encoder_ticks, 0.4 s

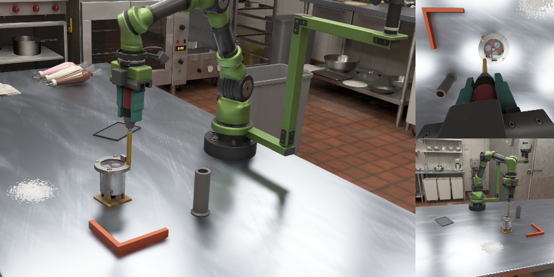R joints -18 24 0 77 -153 -92 -148, 443 143 234, 2 0 -100, 24 -97 1, 36. Camera 1037 1230 657, -57 -74 -36, -81 59 6
1845,2324,2051,2929,309,1000,360,36

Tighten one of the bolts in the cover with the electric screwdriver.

1847,2327,2051,2934,310,1005,357,26
